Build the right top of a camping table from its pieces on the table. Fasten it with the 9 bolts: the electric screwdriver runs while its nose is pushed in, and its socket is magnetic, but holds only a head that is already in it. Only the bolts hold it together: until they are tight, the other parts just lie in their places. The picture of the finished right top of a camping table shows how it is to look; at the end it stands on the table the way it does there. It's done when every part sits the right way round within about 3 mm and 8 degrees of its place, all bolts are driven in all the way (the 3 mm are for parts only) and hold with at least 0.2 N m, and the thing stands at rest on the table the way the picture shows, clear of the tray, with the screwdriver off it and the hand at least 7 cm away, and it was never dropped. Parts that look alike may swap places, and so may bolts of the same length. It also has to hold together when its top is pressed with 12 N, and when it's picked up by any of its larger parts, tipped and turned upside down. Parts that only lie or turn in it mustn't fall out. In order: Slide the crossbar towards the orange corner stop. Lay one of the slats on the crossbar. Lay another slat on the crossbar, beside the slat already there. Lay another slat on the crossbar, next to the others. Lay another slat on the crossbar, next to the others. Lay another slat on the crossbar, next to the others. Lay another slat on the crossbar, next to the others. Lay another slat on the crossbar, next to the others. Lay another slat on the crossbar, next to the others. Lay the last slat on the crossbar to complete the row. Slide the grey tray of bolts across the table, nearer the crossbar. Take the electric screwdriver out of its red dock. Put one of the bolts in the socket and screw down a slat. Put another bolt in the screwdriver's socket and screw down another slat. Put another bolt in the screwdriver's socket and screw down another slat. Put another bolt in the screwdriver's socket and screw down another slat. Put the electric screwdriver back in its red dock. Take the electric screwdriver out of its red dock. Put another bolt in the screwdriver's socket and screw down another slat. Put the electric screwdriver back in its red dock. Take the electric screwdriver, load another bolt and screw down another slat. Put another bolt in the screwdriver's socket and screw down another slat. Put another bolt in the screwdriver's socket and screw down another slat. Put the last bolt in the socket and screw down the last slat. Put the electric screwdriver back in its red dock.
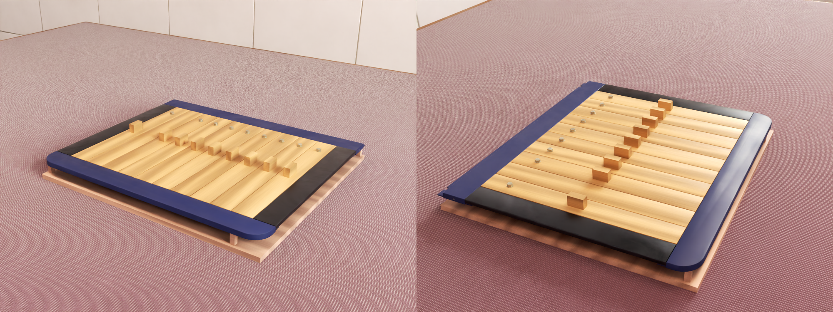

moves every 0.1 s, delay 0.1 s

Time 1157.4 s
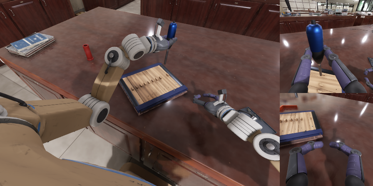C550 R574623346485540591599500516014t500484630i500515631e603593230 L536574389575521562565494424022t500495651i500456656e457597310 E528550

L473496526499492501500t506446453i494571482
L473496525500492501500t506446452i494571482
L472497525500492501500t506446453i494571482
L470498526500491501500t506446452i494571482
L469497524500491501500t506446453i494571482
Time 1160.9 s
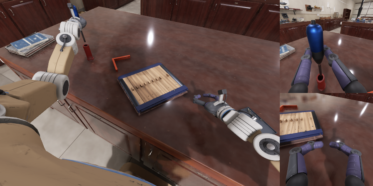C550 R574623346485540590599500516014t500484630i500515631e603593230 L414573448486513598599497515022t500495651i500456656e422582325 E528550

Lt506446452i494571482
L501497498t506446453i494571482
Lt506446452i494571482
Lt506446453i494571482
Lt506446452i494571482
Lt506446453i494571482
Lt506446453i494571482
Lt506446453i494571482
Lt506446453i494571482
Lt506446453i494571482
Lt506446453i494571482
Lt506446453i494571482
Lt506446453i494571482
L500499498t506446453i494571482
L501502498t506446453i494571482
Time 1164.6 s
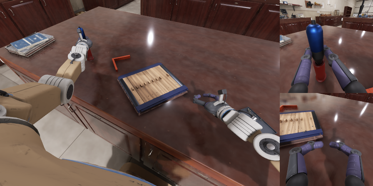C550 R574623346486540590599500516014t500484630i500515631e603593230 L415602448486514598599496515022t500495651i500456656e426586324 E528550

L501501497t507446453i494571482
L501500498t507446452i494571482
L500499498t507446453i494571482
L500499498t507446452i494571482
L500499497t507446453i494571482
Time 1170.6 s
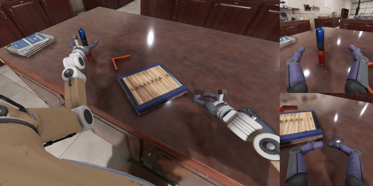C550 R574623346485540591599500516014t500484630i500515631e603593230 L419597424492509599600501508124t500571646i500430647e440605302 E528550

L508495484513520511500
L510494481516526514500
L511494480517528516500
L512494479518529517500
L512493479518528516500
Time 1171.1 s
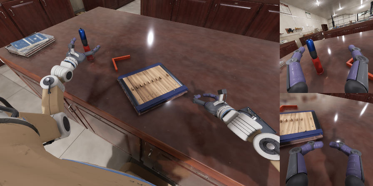C550 R574623347485540590599500516014t500484630i500515631e603593230 L425594415535486593591528470124t500571646i500430646e418605298 E528550

L512493480518526516500
L511492481519524516500
L510493483518522515500
L509492484517520515500
L506492484516517515500
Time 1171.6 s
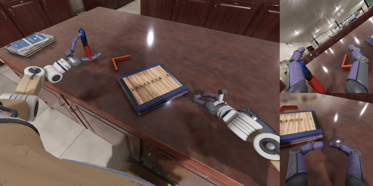C550 R574623347486540590599500516014t500484630i500515631e603593230 L432591407573475564563562453124t500571646i500430646e398585311 E528550

L505492484516517515500e491462522
L508492483516518516500
L512491479518520518500
L513491479519519519500
L514490479520519520500
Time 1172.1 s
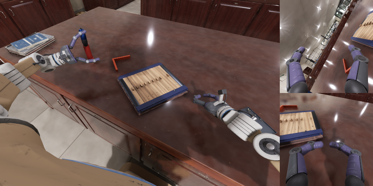C550 R574623346486540590599500516014t500484630i500515631e603593230 L436588399593483534530587461124t500571646i500430646e396571319 E528550

L515490478520519521500
L516489478520519522500
L515490479518518521500
L514490480517516520500
L512492482515513519500
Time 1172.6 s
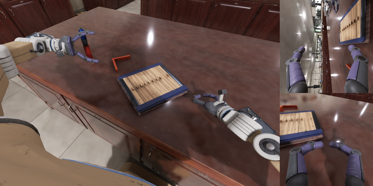C550 R574623346486540591599500516014t500484630i500515631e603593230 L443584389599513500487599492124t500571646i500430646e395557324 E528550

L511493484513511518500
L510493485511510517500
L509493488510508515500
L507493492508505512500
L504495492505504510500
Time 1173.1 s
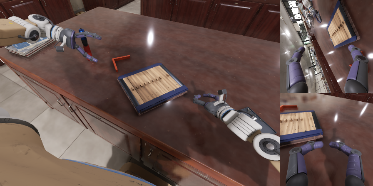C550 R574623346486540591599500516014t500484630i500515631e603593230 L449581383590542490460590517124t500571646i500430646e392538324 E528550

L503496491504504509500
L503495489503504509500
L504495491504503509500
L505495492504503508500
L505496492504504508500
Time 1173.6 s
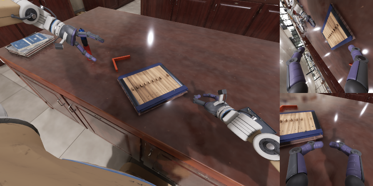C550 R574623346485540591599500516014t500484630i500515631e603593230 L451580379582556489448581527124t500571646i500430646e393527323 E528550

L506495492504504510500
L510493487507505517500
L514490481509506525500e513474500
L517489477509504532500
L517489476508501535500
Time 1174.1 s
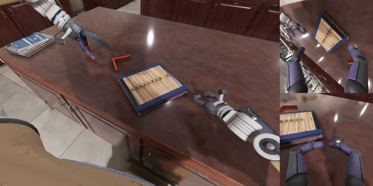C550 R574623346486540591599500516014t500484630i500515631e603593230 L456577372557582492427555541124t500571646i500430646e398516322 E528550

L517490477506497535500
L516491479503495532500
L514493482501493527500
L511494486500492521500
L508496490500494514500
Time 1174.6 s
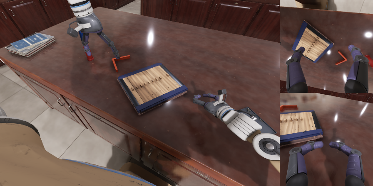C550 R574623347486540590599500516014t500484630i500515631e603593230 L462574363508600501406507534124t500571646i500430646e418499323 E528550

L505497493500496508500
L502498495500498504500
hold
hold
hold
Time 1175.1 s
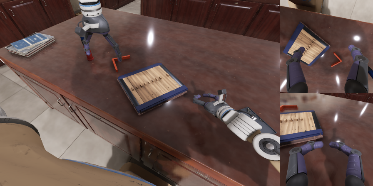C550 R574623347485540591599500516014t500484630i500515631e603593230 L464574361500600501405500531124t500571646i500430646e423497323 E528550

hold
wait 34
B500501500
B500508503
B501522508
B502537514
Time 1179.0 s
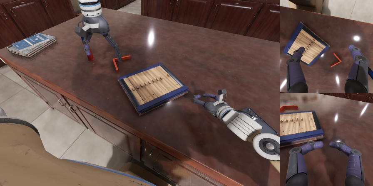C550 R573623347485540591599500516014t500484630i500515631e602593230 L463574361500600501405499531124t500571646i500430646e423498323 E528550

B502548518
B502555521
B502558522
B502553520
B502546518
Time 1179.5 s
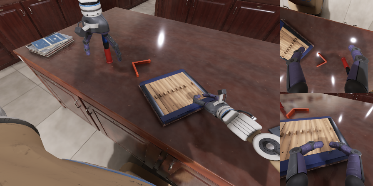C550 R574623346486540590599500516014t500484630i500515631e606593228 L464574361500600501405500531124t500571646i500430646e427498321 E528550

B502533513
B501517506
B501511504
B503519507
B505534512
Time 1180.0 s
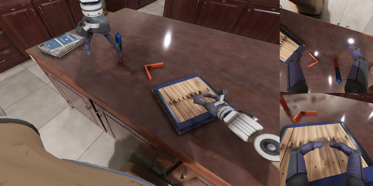C550 R574623347485540591599500516014t500484630i500515631e601593231 L464573361500600502405499531124t500571646i500430646e422497324 E528550

L493502504499500499500 B507546517
B509554521
B509556521
B508554520
B507546517
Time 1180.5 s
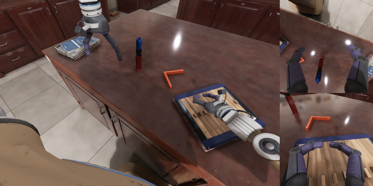C550 R574623346485540590599500516014t500484630i500515631e605593227 L464574361501600501405500531124t500571646i500430646e427498321 E528550

B505533513
B503519507
hold
hold
hold
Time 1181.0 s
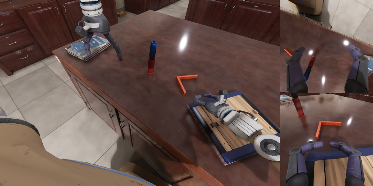C550 R575623346486540591599500516014t500484630i500515631e604593229 L464574361500600501405500531124t500571646i500430646e424497322 E528550

hold
hold
hold
hold
hold
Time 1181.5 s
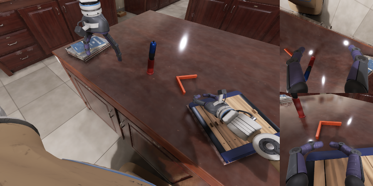C550 R574623347486540590599500516014t500484630i500515631e603593230 L463574361501600501405500531124t500571646i500430646e423498323 E528550

hold
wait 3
E488500
E462500
E427500
E393500
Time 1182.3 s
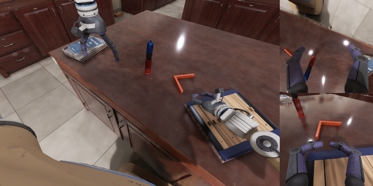C550 R569623350482540590598500520014t500484630i500515631e603593235 L458574360500600501404500527124t500571646i500430646e420498320 E525550

E370500
E360500
E364500
E383500
E415500
